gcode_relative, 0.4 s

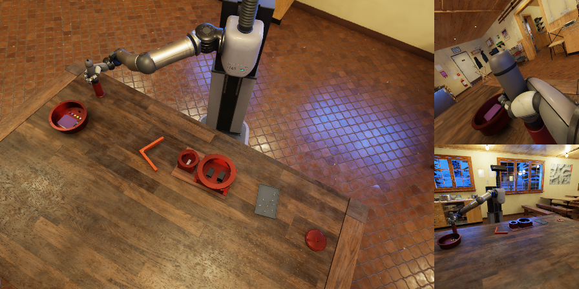R 234 -681 146, 98 -1 -22, -1 -100 1, 0, tips 13 44 98, 19 45 103, 4 44 103, -10 43 101. Base. Camera 1094 -51 1168, -52 1 -85, -14 99 10

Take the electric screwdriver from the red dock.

G91 G1 X1.5 Y-1.0 Z25.4
M100 (thumb) -0.1 -9.0 6.1
M100 (index) -0.3 5.6 3.4
M100 (middle) -0.4 2.6 1.1
M100 (ring) -0.3 2.5 1.5
